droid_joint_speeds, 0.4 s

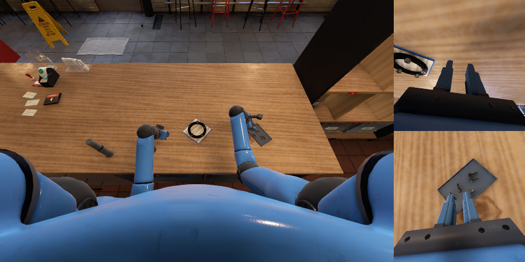R joints -1 15 78 -42 -91 -88, 532 -353 71, 3 -66 -75, -100 1 -5, 19. L joints 3 -7 110 11 -78 -23, 485 195 75, 43 -16 -89, 34 94 0, 28. Torso joints 699. Base. Head 0 62. Camera 94 0 846, 47 0 -88, 0 -100 0

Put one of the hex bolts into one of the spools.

[0.18, -0.05, -0.21, -0.12, 0.45, -0.26, 0.80, 0.00, 0.00, 0.00, 0.00, 0.00, 0.00, 0.70, 0.000, 0.000, 0.000, 0.000, 0.00, 0.00]
